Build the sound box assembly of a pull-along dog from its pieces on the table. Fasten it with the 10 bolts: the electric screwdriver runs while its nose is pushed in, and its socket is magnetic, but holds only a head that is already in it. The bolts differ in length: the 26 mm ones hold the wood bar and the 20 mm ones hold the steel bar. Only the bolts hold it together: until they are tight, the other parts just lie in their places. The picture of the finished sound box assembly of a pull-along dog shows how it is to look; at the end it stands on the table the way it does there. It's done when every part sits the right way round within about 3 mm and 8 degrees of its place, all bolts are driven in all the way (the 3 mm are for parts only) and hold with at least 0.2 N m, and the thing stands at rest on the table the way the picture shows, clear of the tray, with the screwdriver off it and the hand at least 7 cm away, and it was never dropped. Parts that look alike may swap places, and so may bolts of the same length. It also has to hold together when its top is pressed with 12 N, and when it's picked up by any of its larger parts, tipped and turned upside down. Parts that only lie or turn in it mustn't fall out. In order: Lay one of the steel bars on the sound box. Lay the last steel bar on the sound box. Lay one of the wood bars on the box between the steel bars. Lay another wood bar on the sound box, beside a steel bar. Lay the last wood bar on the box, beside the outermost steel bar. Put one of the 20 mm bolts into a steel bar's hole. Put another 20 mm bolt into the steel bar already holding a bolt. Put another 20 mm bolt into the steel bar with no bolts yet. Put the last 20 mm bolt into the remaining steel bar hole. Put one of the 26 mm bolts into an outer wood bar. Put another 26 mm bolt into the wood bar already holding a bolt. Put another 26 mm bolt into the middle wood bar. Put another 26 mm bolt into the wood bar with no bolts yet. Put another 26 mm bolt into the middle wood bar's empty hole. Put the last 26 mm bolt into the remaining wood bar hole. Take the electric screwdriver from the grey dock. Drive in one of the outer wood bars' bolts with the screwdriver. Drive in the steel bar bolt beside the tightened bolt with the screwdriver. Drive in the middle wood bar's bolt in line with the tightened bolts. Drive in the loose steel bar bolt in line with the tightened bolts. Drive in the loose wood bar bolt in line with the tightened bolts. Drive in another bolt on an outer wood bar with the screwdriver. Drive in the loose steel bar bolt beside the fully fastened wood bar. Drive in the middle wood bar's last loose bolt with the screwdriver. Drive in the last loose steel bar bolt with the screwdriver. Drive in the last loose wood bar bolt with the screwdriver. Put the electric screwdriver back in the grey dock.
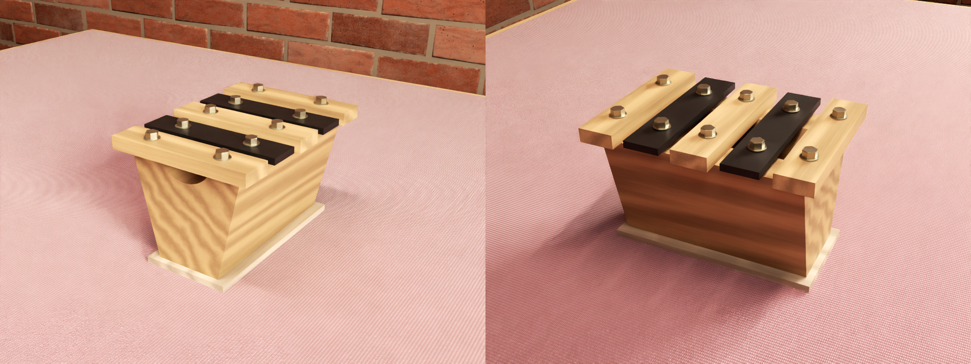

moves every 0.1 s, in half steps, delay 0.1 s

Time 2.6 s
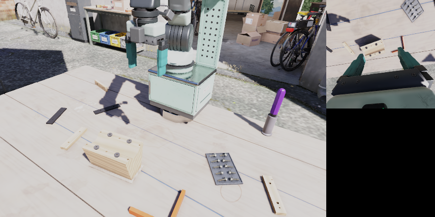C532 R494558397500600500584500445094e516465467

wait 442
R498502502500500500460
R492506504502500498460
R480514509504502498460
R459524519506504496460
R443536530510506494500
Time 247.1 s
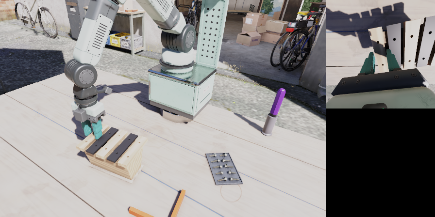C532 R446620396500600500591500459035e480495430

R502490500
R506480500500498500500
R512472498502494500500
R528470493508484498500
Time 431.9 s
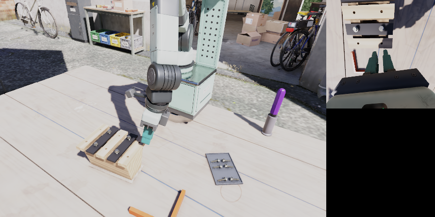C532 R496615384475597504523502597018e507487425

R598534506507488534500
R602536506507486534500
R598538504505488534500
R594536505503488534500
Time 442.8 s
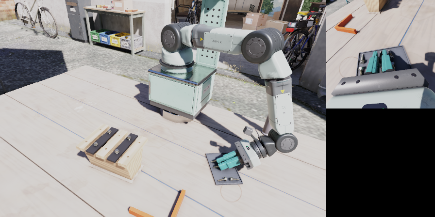C532 R559645387413550494493500600014e584544418

R500478500500500498500
R494466498500502494500
R476456495501506486500
R458452492501510478500
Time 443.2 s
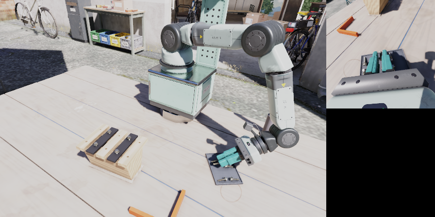C532 R558640387415552495494500600014e583539419

R436450488501514466500
R422452485502516458500
R410454485500518452500
R410456489498518450500
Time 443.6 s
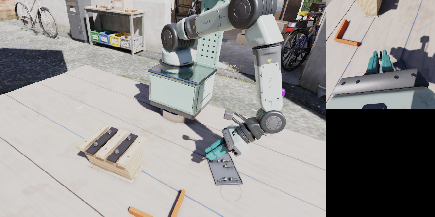C532 R544630385431572502504500600014e567518415

R406456491496518450500
R406456495496520450500
R404458499494520450500
R404458501492518450500
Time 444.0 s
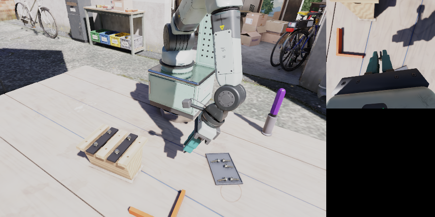C532 R525621383461592507517500599014e539497416

R402456502490518448500e344446554
R404460507488518450500e354460563
R404468511486520449500e356476565
R405478513486520451500e353494567
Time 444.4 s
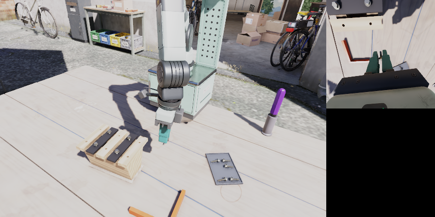C532 R505612385497600501530500595014e508486427

R411492513484518453500
R423502513483516459500
R442510512487512470500
R464514509493506482500
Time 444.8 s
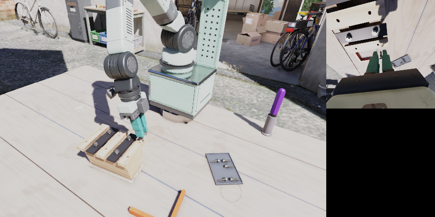C532 R488611388526596488542500591014e478488441

R482516505496504490500
R492512502498502496500
hold
hold
